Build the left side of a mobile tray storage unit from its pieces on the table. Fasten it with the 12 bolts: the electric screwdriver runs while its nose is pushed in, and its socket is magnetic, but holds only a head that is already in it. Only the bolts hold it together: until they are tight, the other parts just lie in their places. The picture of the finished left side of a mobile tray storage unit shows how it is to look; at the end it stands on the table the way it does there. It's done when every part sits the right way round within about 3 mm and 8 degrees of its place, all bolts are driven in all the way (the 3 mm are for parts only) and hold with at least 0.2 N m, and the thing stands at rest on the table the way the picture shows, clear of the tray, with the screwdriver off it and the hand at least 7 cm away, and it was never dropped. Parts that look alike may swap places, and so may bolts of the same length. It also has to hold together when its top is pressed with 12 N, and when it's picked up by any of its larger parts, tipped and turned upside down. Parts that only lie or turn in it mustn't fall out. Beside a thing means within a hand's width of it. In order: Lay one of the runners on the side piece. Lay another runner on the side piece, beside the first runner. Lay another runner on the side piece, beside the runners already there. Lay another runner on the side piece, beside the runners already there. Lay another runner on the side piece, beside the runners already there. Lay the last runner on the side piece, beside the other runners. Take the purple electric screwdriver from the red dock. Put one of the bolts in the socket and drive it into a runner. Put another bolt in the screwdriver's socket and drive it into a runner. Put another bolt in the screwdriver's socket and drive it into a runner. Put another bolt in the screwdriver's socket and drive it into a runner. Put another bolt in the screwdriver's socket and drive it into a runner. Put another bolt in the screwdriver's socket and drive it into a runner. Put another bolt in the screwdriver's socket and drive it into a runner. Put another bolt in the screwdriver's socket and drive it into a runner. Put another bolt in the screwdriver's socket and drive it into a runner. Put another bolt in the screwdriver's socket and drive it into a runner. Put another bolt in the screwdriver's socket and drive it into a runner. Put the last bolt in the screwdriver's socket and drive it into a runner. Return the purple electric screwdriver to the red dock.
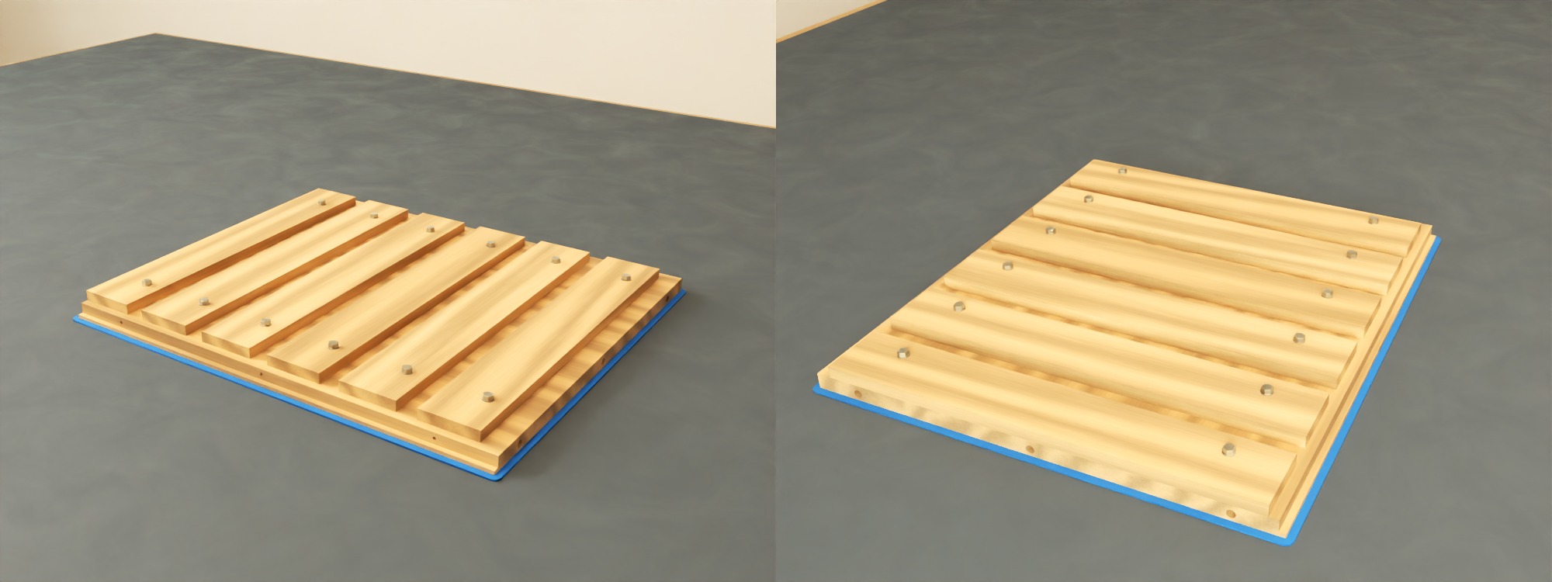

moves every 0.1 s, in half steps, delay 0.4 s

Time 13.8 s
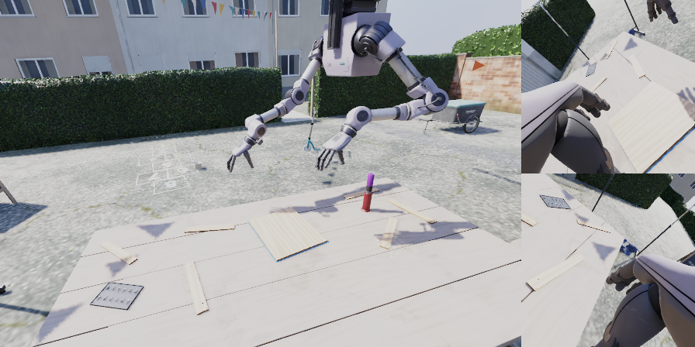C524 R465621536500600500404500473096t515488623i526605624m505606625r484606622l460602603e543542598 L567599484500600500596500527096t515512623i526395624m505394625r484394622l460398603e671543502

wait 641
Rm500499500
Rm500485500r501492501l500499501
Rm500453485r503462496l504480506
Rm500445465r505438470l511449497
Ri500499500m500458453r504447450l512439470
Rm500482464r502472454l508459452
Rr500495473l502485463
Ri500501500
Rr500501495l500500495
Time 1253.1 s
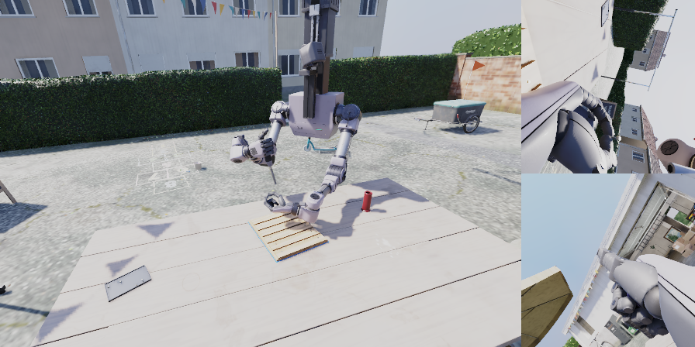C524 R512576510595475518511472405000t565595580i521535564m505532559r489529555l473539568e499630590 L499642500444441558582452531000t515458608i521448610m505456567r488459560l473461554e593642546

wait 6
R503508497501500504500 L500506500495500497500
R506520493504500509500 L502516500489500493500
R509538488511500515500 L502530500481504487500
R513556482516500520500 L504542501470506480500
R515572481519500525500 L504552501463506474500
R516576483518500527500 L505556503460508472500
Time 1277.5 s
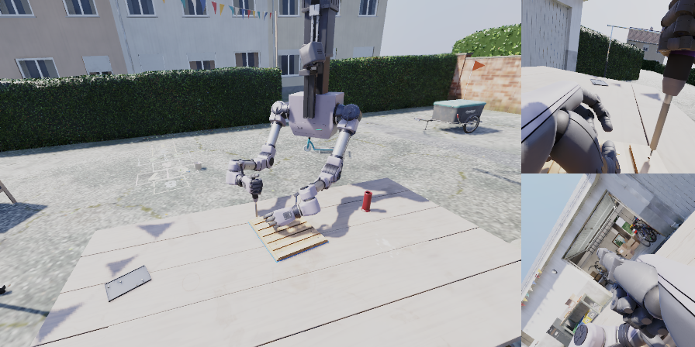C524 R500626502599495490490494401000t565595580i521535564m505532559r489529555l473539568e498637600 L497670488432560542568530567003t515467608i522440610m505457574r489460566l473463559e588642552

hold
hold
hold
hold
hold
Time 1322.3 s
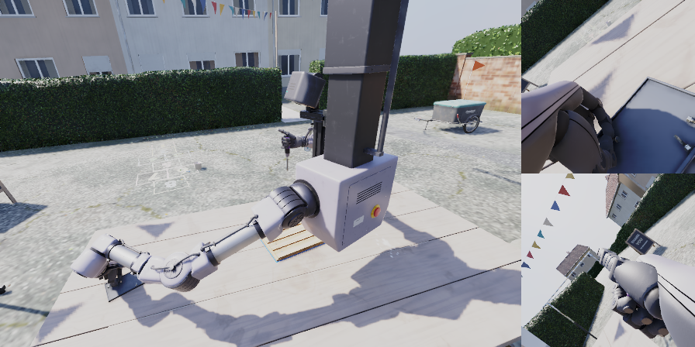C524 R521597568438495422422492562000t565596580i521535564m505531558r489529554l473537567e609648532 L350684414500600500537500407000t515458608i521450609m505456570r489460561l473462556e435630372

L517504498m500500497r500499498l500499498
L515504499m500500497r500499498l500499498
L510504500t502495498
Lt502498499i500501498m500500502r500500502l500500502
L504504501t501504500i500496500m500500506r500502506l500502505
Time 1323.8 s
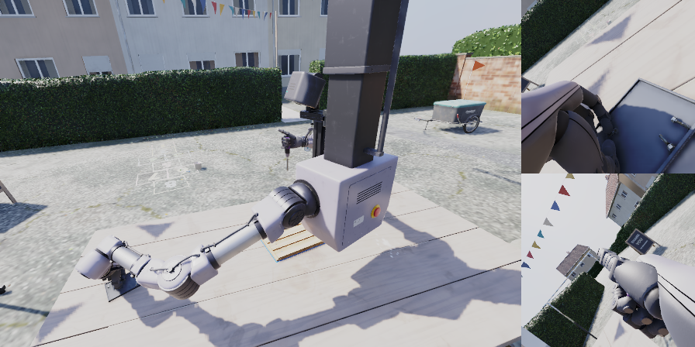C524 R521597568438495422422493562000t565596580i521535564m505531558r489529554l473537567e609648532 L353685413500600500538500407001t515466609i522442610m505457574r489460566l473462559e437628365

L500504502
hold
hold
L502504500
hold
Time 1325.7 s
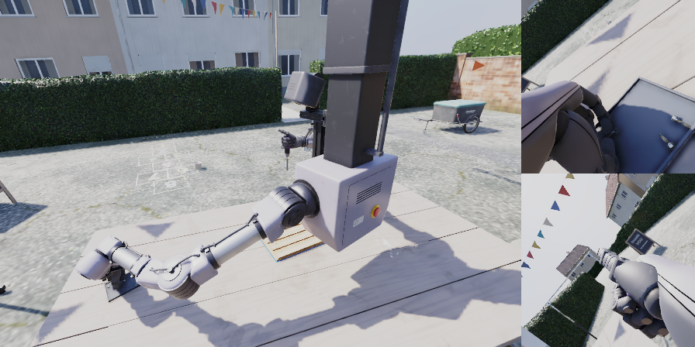C524 R521598568438495422422493562000t565596580i521535564m505531558r489529554l473537567e609648532 L353685413500600500538500407000t516461606i522446608m505457572r489460564l473462558e437628366

L500506500m500500497r500499497l500500498
Lt501497499i500503499m500500497l500499498
Lm500500497r500499498l500499498
L502504500m500500497r500499498l500499498
Lm500499498l500499498
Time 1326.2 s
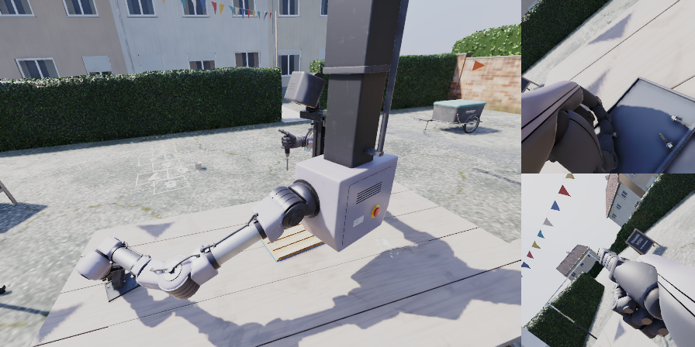C524 R521597568438495422422492562000t565596580i521535564m505531558r489529554l473537567e609648532 L353685413500600500538500407000t516460606i521447607m505457568r489460560l473462555e437628366

Lt500499501i500501501r500499499
Li500501500m500499501r500500501l500499501
L502502500m500500502r500500502l500500502
L502498500i500502500m500500503
L500494500r500500502
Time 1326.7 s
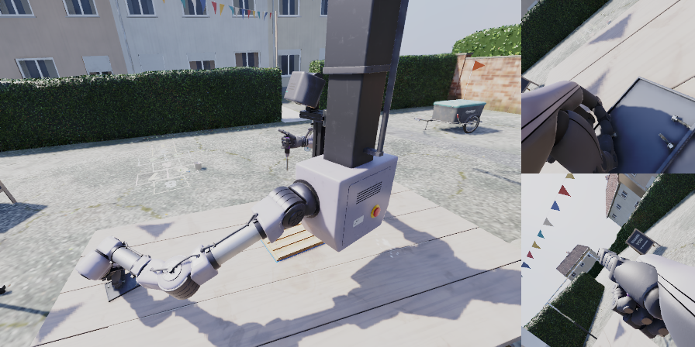C524 R521597568438495422422493562000t565596580i521535564m505531558r489529554l473537567e609648532 L353685413500600500538500407000t516460606i521448607m505456563r488458557l472461552e437628366

L500488500t501498499
L500486500t501496499i500503498
L500482500i500504498m500500499r500500499l500500499
L500478502t501495498i500505497m500500498r500500498
L500472502t501496499i500504498r500499498
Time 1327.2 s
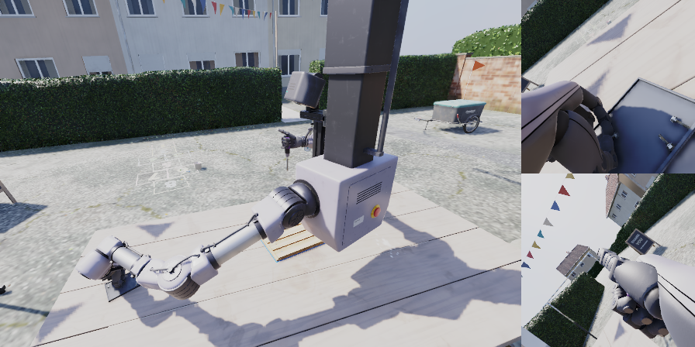C524 R521598568438495422422493562000t565596580i521535564m505531558r489529554l473537567e609648532 L353685413500600500538500407000t516460607i521448609m505456566r488458559l472461553e437627365

L500472500t501497499i500503498
L500476500m500500501r500500501l500500501
L500480500
L500486500t501498499m500500502r500501502
hold
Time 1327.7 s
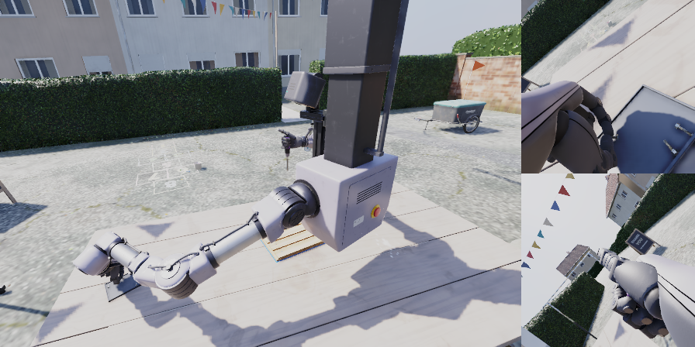C524 R521597568438495422422493562000t565596580i521535564m505531558r489529554l473537567e609648532 L353679413500600500538500407000t516459607i521448609m505456565r488458557l472461553e436623363

hold
hold
L500500502
hold
hold
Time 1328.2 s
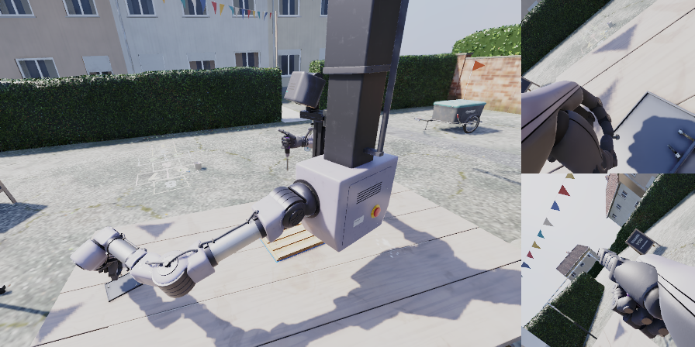C524 R521597568438495422422493562000t565596580i521535564m505531558r489529554l473537567e609648532 L353675413500600500538500407000t516459607i521448609m505456567r488458559l472461553e436621362

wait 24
Li500504497
Lt502498499
hold
R500494500 L500494500
R500482500e500482500 L500482500
R500466500e500466500 L500466500
R500452500e500450498 L500452502e500452502
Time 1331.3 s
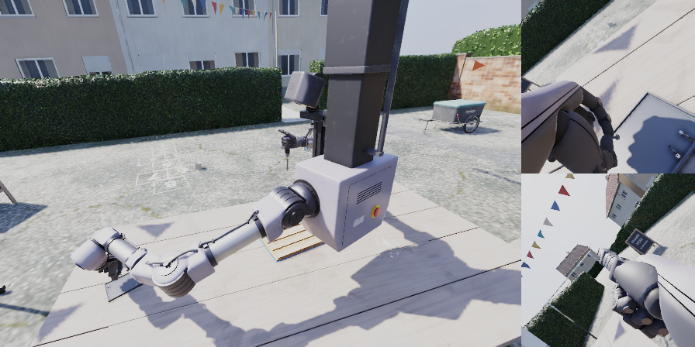C524 R521597568438495422422493562000t565596580i521535564m505531558r489529554l473537567e609648532 L353675413500600500538500407000t516459607i521448609m505456567r488458559l472461553e436621362

R500444502e500442498 L500446502e500444502
R500434500e500432498 L500436500e500434502
R500432500e501426496 L500432500e501430502
R500434500e503424495 L500434500e501430506
R500436502e504422493 L500436500e502430509
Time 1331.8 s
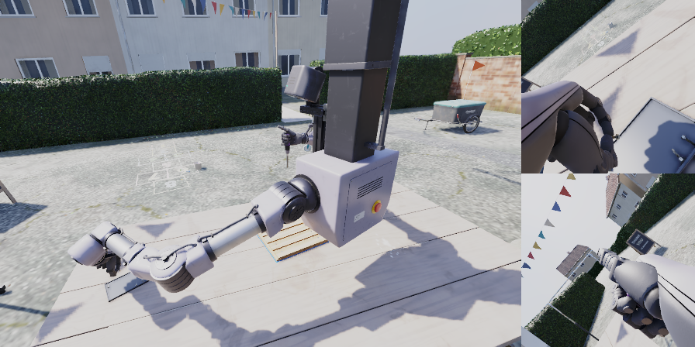C524 R521590568438495422422492562000t565596580i521535564m505531558r489529554l473537567e609639532 L353667413500600500538500407000t516459607i521448609m505456567r488458559l472461553e436612362

R498442501e505424489 L500444502e502436511
R498456500e507434487 L500458502e503448513
R498470500e510448486 L500472500e503462513
R500486500e509464488 L502486500e503476511
hold
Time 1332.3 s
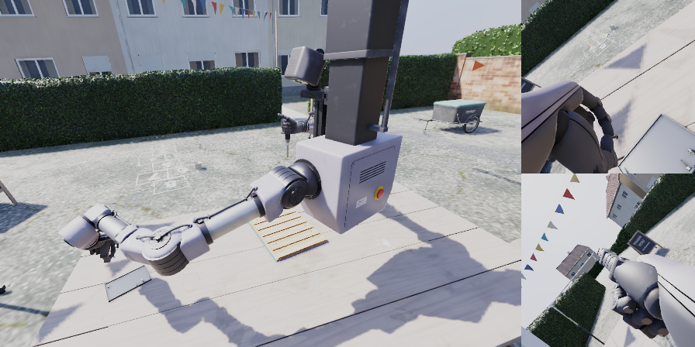C524 R521571568438495422422493562000t565596580i521535564m505531558r489529554l473537567e608625534 L353649413500600500538500407000t516459607i521448609m505456567r488458559l472461553e435596361

hold
hold
hold
hold
hold
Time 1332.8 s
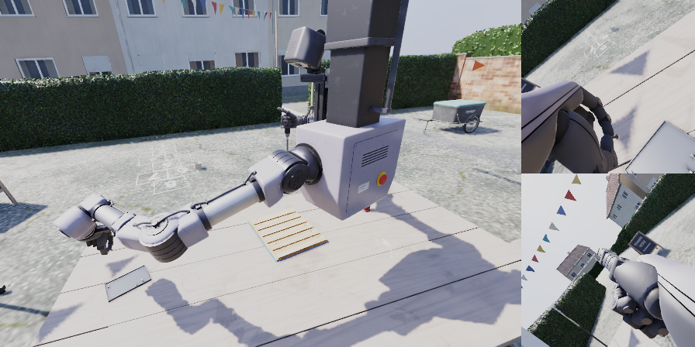C524 R521568568438495422422493562000t565596580i521535564m505531558r489529554l473537567e609618532 L354646414500600500538500407000t516459607i521448609m505456567r488458559l472461553e436591362

L500500500
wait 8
R500498500
hold
hold
R498500500 L503500503
R495502495 L510500511501500496500
R492504492500498500500 L521502524500500492500
R490504491500496500500 L536504540501500486500
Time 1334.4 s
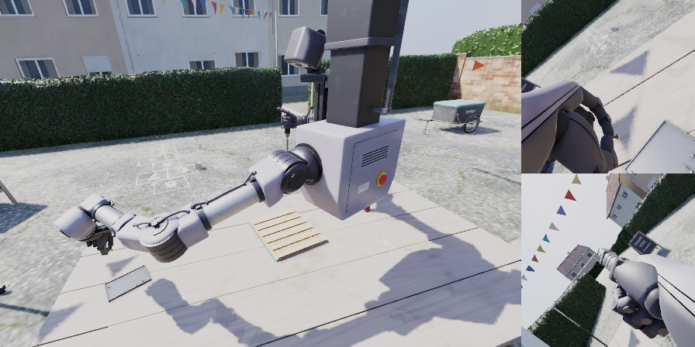C524 R521568568438495422422493562000t565596580i521535564m505531558r489529554l473537567e609618532 L353645413500600500538500407000t516459607i521448609m505456567r488458559l472461553e436591362

R486506490502496499500 L549506553501498480500
R480510483502494499500 L560510566500498475500
R477514478502494499500 L564512573500498473500
R473516475500492500500 L570514577501498471500
R472516473500492500500 L572512577503498472500t501498500
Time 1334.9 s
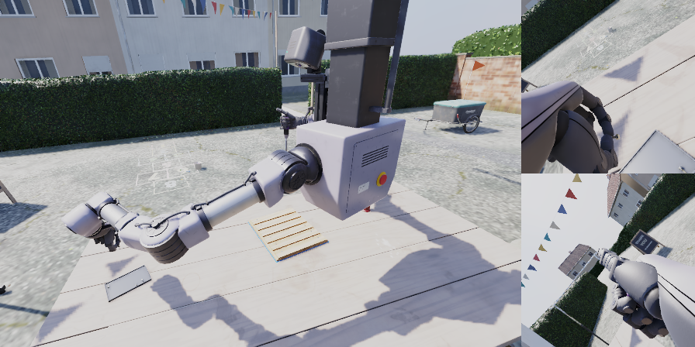C524 R519569566440495420421493561000t565596580i521535564m505531558r489529554l473537567e606620532 L361646421509600501538497408000t516459607i521448609m505456567r488458559l472461553e436593362

R468518470500492498500 L575510582503498472500
R467520467502492499500 L571508579501498471500
R467522465502490499500 L568510576501498471500
R465522465502490499500 L566510574501498471500
R463522464500490498500 L567512572501498471500
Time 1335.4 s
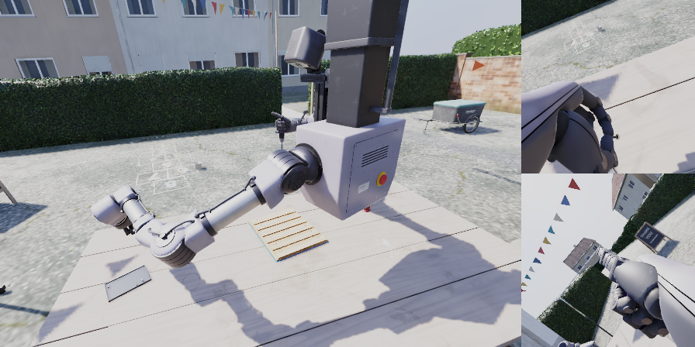C524 R511574558446495416416493554000t565596580i521535564m505531558r489529554l473537567e598624528 L382649442536593502538487408000t516459608i521448609m505456567r488458559l472461553e438605369

R461522464500490500500l500500498 L570512575501498471500
R463520466502490500500 L570512577501498471500
R463520466502490499500 L572510577503498472500
R465520467502490499500 L570510577502496474500
R463522464502490499500 L572510577500496473500
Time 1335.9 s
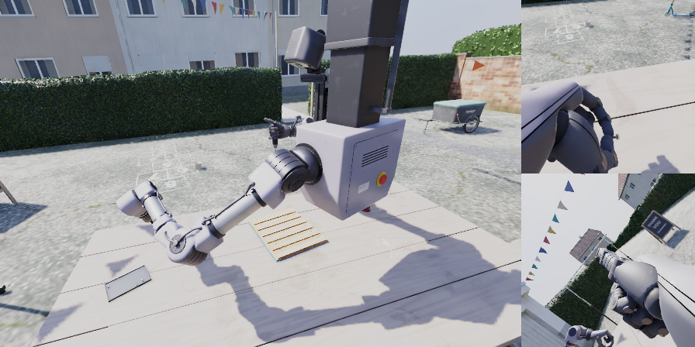C524 R503579549453494412412493547000t565596580i521535564m505531558r489529554l473537567e588628523 L399652459556583502536478409000t516459608i521448609m505456567r488458559l472461553e441618383

R463522464502490499500 L574510578501498471500
R465522467502490499500 L572510575503498472500
R465522467500490500500 L571512573501498471500
R465520467500490500500 L569514570500498473500
R465520467502490499500 L570512575500498473500
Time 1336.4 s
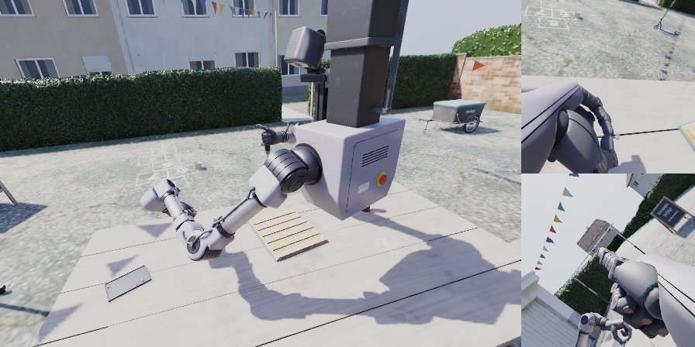C524 R493586539462495407408493538000t565596580i521535564m505531558r489529554l473537567e576631516 L421654481577564505531470410000t516459608i521448609m505456567r488458559l472461553e448628399

R465518467502492499500 L570512577502496474500
R470520472502492499500 L574510578503496472500
R474522473502492499500 L576510576501498471500
R475522475502494500500 L574512578501498471500
R477522478502494500500 L571514579500498473500
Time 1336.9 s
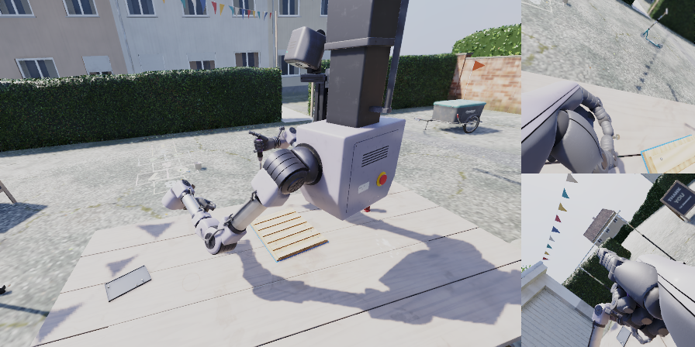C524 R484591531471495405405493530000t565596580i521535564m505531558r489529554l473537567e567631510 L441656500590543507524464410000t516459608i521448609m505456567r488458559l472461553e458636415

R483520486 L570514575500496473500
R490516491 L575516574500496473500
R493516494500498498500 L575516574502496474500
R496514493 L573514573502498474500
R495508497 L569510570500498473500
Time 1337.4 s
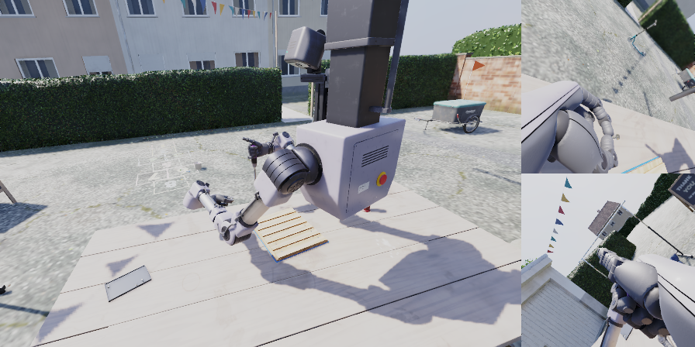C524 R478597525476495403403493525000t565596580i521535564m505531558r489529554l473537567e561631505 L460659520598519509516458411000t516459608i521448609m505456567r488458559l472461553e470638430

R498504500 L561506560499496477500
R500504500 L548502547500496484500
R502504500502500500500 L533498533500498490500
R500502500 L516494518499498494500
L506494510
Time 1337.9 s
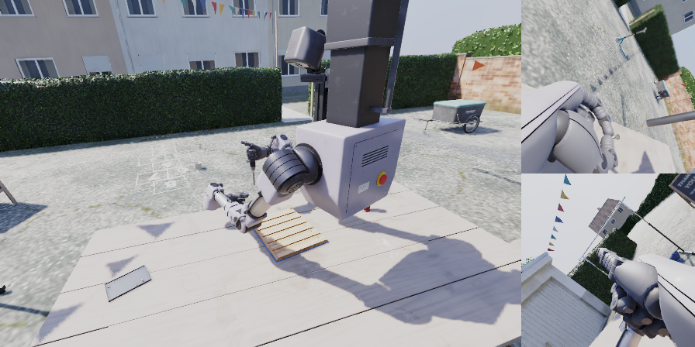C524 R477600524477495403403494524000t565596580i521535564m505531558r489529554l473537567e560631504 L477661536599498510508456411000t516459608i521448609m505456567r488458559l472461554e479636444

L501496502
hold
hold
hold
hold
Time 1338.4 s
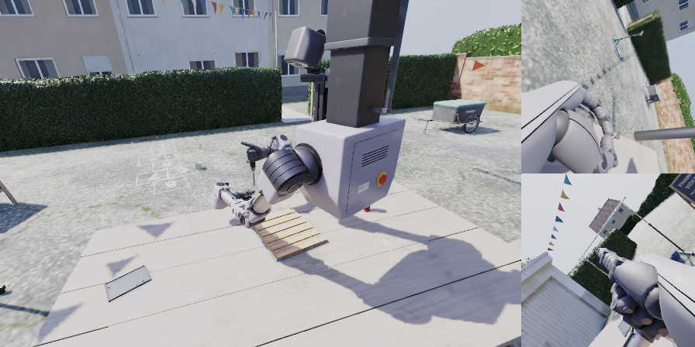C524 R478600524477495403403493524000t565596580i521535564m505531558r489529554l473537567e560632504 L482659541599492512507455411000t516459608i521448609m505456567r488458559l472461554e481634447

B501499504
B504495514
B508490529
B512484544
B515480557
B518477566
B520475572
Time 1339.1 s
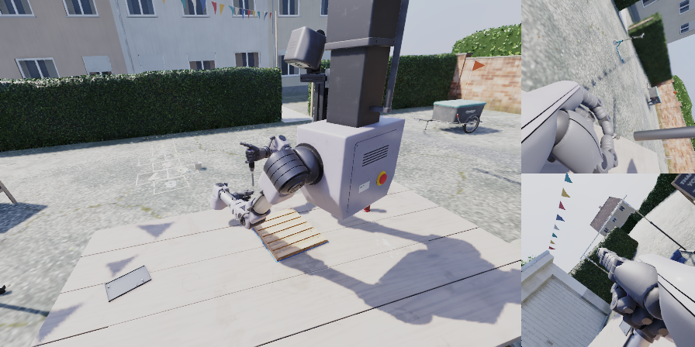C524 R474600523481495402402493520000t565596580i521535564m505531558r489529554l473537567e558632506 L478660539598492516511455411000t516459608i521448609m505456567r488458559l472461554e481635446

B521475574
Lt501498499 B521475574
B520476570
B517479562
B514483550
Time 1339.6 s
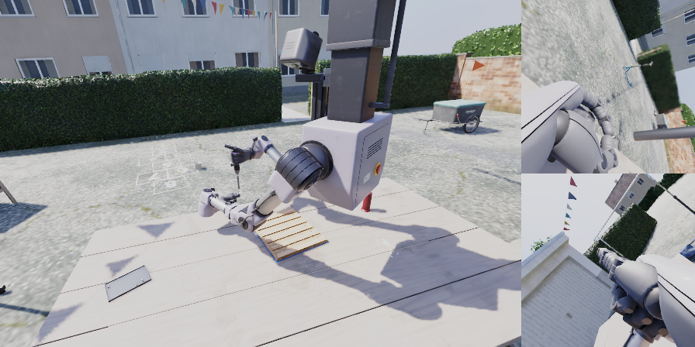C524 R455600513507495400400493493000t565596580i521535564m505531558r489529554l473537567e542631517 L454659530591492541534455417000t516459608i521448609m505456567r488458559l472461554e482635441

B509488536
B505493520
B502496510
B501494513
B501488527
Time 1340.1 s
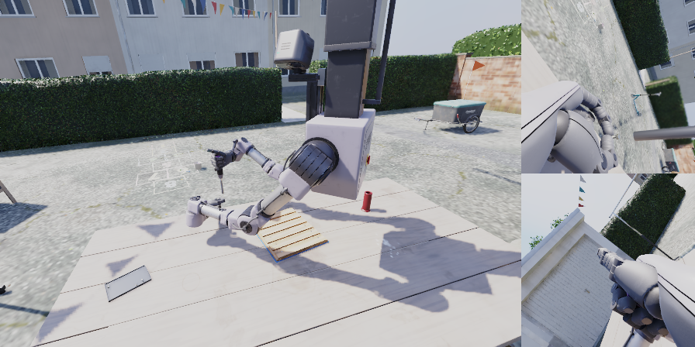C524 R443600504525495403403493476000t565596580i521535564m505531558r489529554l473537567e526631524 L439659520582492556548456424000t516459608i521448609m505456567r488458559l472461554e483635437

B503481543
B504475556
B505470567
B506467574
B507466575
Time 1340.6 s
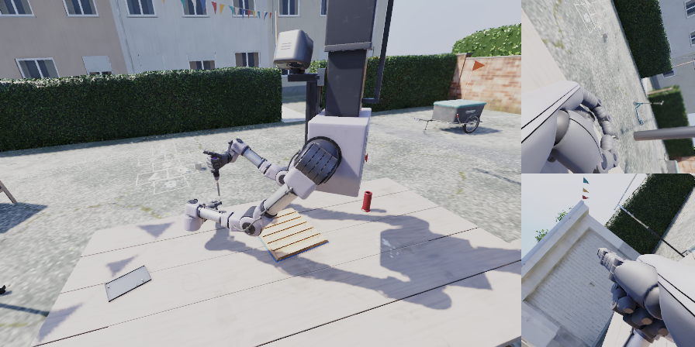C524 R441600498532495406406493468000t565596580i521535564m505531558r489529554l473537567e522632525 L436659514577492563554455428000t516459608i521448609m505456567r488458559l472461554e486635435

B506467573
B506469570
B505473561
B504478550
B502484536
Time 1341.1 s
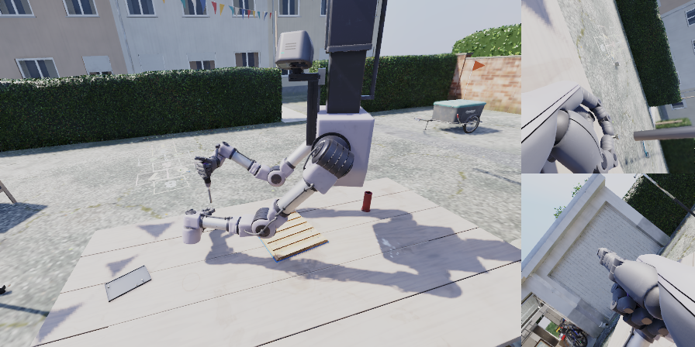C524 R437600481556495417417493445000t565596580i521535564m505532558r489529554l473537567e508631528 L428659496559492581570455445000t516459608i521448609m505456567r488458559l472461554e497635432

B501491521
B500496510
B498495513
B496489526
B493482542
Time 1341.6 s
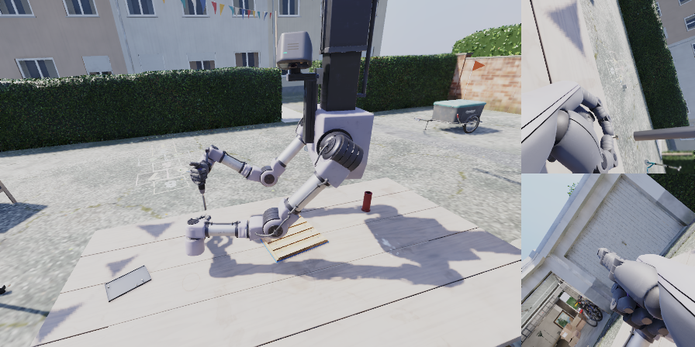C524 R437600471568495427427493432000t565596580i521535564m505532558r489529554l473537567e500631528 L426659483545492589578456457000t516459608i521448609m505456567r488458559l472461554e504635431

B492476556
B491472567
B490470572
B490469574
B490469574
